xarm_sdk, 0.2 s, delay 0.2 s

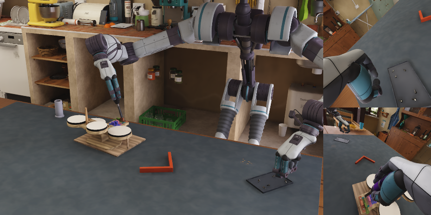R 649 -427 971, -13 19 -97, 80 59 1, 25, tips 22 36 153, 33 80 154, 9 83 153. L 781 362 830, 0 0 -100, -91 42 0, 0, tips 24 -44 134, 27 -72 136, 9 -54 93. Base. Camera 2017 472 1547, -84 -41 -37, -44 90 0
right.set_servo_cartesian([648.6, -427.2, 970.6, 179.3, -13.2, 126.7])
right.set_gripper_position(177)
right.move_thumb(22.0, 36.1, 152.6)
right.move_index(32.6, 79.7, 153.8)
right.move_middle(9.0, 82.9, 153.0)
left.set_servo_cartesian([781.2, 361.6, 830.0, -179.9, -0.1, -115.1])
left.set_gripper_position(0)
left.move_thumb(24.5, -44.2, 133.8)
left.move_index(26.9, -72.2, 135.7)
left.move_middle(8.5, -54.3, 92.5)
base.move(0.0, 0.0, 0.0)

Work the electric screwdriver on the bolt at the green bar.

right.set_servo_cartesian([648.9, -425.8, 973.6, 185.3, -12.7, 98.0])
right.set_gripper_position(70)
right.move_thumb(22.9, 62.1, 143.6)
right.move_index(31.2, 70.7, 151.0)
right.move_middle(8.3, 66.0, 146.1)
left.set_servo_cartesian([780.8, 362.1, 830.2, -179.9, -0.1, -115.1])
left.move_thumb(24.4, -44.3, 133.8)
left.move_index(26.8, -72.2, 135.7)
left.move_middle(8.5, -54.4, 92.6)
base.move(-0.2, 0.0, 0.0)
